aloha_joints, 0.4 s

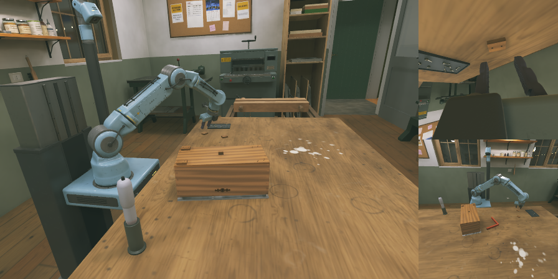R joints -48 52 10 71 0 71 57, 369 553 56, -36 22 -91, -54 -84 1, 42. Torso joints 404. Base. Camera 664 -789 479, -20 91 -35, 98 19 -5
[-0.842, 0.913, 0.175, 1.243, -0.001, 1.235, 0.998, 0.58, 0.404, 0.000, 0.000, 0.000]

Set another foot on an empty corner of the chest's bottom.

[-0.855, 0.948, 0.175, 1.275, 0.042, 1.144, 1.025, 0.58, 0.404, 0.000, 0.000, 0.000]
